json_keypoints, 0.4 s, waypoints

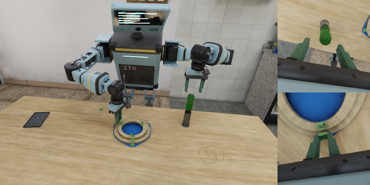R 499 -52 52, -4 2 -100, 94 -35 -4, 19. L 425 356 244, 0 0 -100, 6 -100 0, 66. Base. Camera 1271 146 656, -88 -9 -47, -12 99 2
{"right": {"points": [503.3, -54.1, 171.5, 480.6, -45.3, 52.4, 517.4, -58.8, 50.8]}, "left": {"points": [424.6, 356.1, 364.0, 427.6, 313.1, 244.0, 422.7, 399.4, 244.0]}, "base": [0.0, 0.0, 0.000]}

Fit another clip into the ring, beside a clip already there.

{"right": {"points": [502.9, -55.7, 156.0, 490.2, -50.6, 36.4, 509.0, -57.5, 35.8]}, "left": {"points": [424.6, 356.2, 363.8, 427.6, 313.2, 243.8, 422.6, 399.4, 243.8]}, "base": [-0.1, -0.1, 0.000]}
